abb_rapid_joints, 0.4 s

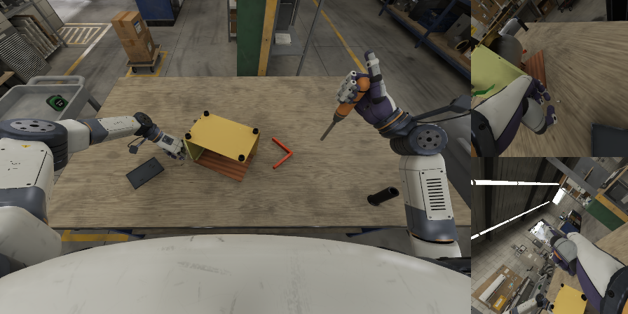R joints -3 39 17 120 117 -38 30, 482 -244 466, 13 98 16, 97 -16 16, 0, tips 67 94 79, 21 39 75, 5 34 70, -11 31 67, -28 42 74. L joints 72 38 -116 55 -32 60 64, 537 266 35, -1 -4 -100, 24 97 -4, 4, tips 18 -33 107, 18 -61 108, 6 -43 74, -10 -40 66, -21 -39 60. Torso joints 779. Base. Head 0 58. Camera 119 0 716, 53 0 -85, 0 -100 0
T_ROB_R: MoveAbsJ [-3.4,38.8,16.5,120.2,116.7,-38.0,30.1], vmax, fine, tool0;
T_ROB_R: g_MoveTo 0.0;
T_ROB_R: Set_thumb [66.8,94.4,79.2];
T_ROB_R: Set_index [21.3,38.8,75.3];
T_ROB_R: Set_middle [5.1,33.7,69.9];
T_ROB_R: Set_ring [-11.0,30.9,67.2];
T_ROB_R: Set_little [-28.4,41.9,73.8];
T_ROB_L: MoveAbsJ [71.8,38.4,-116.5,54.8,-31.9,59.5,64.1], vmax, fine, tool0;
T_ROB_L: g_MoveTo 3.8;
T_ROB_L: Set_thumb [17.9,-33.3,106.5];
T_ROB_L: Set_index [18.4,-60.8,108.1];
T_ROB_L: Set_middle [6.2,-43.4,74.3];
T_ROB_L: Set_ring [-10.2,-39.9,66.2];
T_ROB_L: Set_little [-21.4,-38.8,59.8];
Set_torso [779.1];
Set_base [0.0,0.0,0.0];
Set_head [-0.1,57.9];

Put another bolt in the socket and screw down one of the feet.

T_ROB_R: MoveAbsJ [-3.4,39.1,16.5,120.3,116.6,-37.9,30.3], vmax, fine, tool0;
T_ROB_R: Set_thumb [63.5,96.1,79.7];
T_ROB_R: Set_index [21.6,39.8,71.3];
T_ROB_R: Set_middle [5.2,36.4,63.7];
T_ROB_R: Set_ring [-11.1,33.3,61.7];
T_ROB_R: Set_little [-28.5,41.6,71.3];
T_ROB_L: MoveAbsJ [66.9,36.2,-115.4,52.0,-31.0,56.5,62.7], vmax, fine, tool0;
T_ROB_L: g_MoveTo 4.1;
T_ROB_L: Set_thumb [17.9,-33.2,106.5];
T_ROB_L: Set_index [18.4,-60.6,108.1];
T_ROB_L: Set_middle [6.2,-43.5,74.5];
T_ROB_L: Set_ring [-10.2,-39.9,66.3];
T_ROB_L: Set_little [-21.3,-38.8,59.8];
